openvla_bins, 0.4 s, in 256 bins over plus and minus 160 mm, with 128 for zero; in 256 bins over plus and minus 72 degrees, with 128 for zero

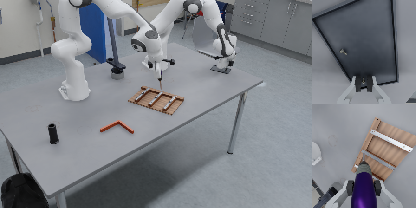R 16 -200 1755, 14 62 77, -3 78 -62, 35. L 548 -275 2269, -4 84 54, 70 -36 61, 10. Camera 986, 4 -84 -54

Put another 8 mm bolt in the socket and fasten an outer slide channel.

128 128 128 128 128 128 0 128 132 130 128 128 128 22
